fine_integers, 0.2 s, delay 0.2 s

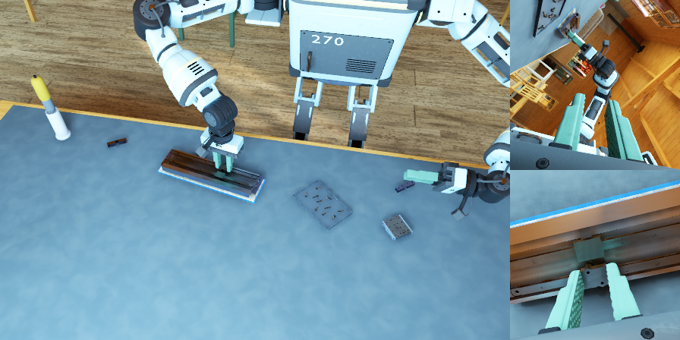R 430 -299 38, 1 -1 -100, -18 -98 1, 26. L 459 210 147, 0 -100 0, 50 0 87, 23. Base. Camera 1236 -30 1013, -63 -14 -76, -20 98 -1
42961,-29887,3817,31180,-2835,191,2616,45863,21022,14656,15304,4145,-4073,2342,0,0,0

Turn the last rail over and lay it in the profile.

42844,-29816,3355,31227,-2832,216,118,45900,21037,14684,15305,4145,-4075,2342,0,0,2
